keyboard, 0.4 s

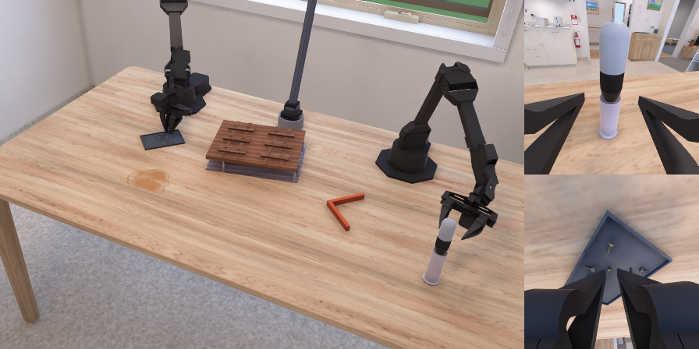R -303 1054 1700, -19 92 -34, 86 -1 -51, 13. L 545 943 1066, -63 29 -72, -75 0 66, 62. Camera 1085, 2 59 81, 100 -4 0

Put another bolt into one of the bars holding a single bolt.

R> a1 f2
